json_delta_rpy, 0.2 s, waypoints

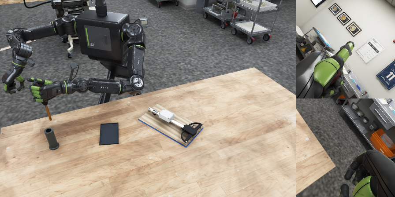R 541 -258 173, 0 0 -100, 91 -42 0, 2, tips 18 35 106, 18 60 108, 6 43 74, -10 41 66, -21 39 59. L 644 -49 334, 21 -97 13, -96 -23 -17, 0, tips 68 -94 79, 21 -38 75, 5 -31 66, -11 -29 64, -29 -45 75. Base. Camera 1260 683 907, -75 -24 -62, -31 95 1

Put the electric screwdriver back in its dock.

{"right": {"position": {"x": 0.0, "y": -0.5, "z": -0.2}, "thumb": {"thumb_x": 0.1, "thumb_y": 0.8, "thumb_z": 0.3}, "index": {"index_x": 0.1, "index_y": -1.0, "index_z": 0.5}, "middle": {"middle_x": -0.1, "middle_y": 0.2, "middle_z": -0.4}, "ring": {"ring_x": 0.0, "ring_y": 0.0, "ring_z": 0.1}, "little": {"little_x": 0.2, "little_y": 0.0, "little_z": 0.1}}, "left": {"position": {"x": 34.0, "y": -5.6, "z": 0.4}, "rotation": {"roll": 0.6, "pitch": 0.2, "yaw": 5.5}, "thumb": {"thumb_x": -3.4, "thumb_y": -1.7, "thumb_z": 0.4}, "index": {"index_x": 0.2, "index_y": -0.5, "index_z": -3.5}, "middle": {"middle_x": 0.1, "middle_y": -2.4, "middle_z": -4.3}, "ring": {"ring_x": -0.1, "ring_y": -1.2, "ring_z": -3.8}, "little": {"little_x": 0.0, "little_y": 0.1, "little_z": -1.3}}}
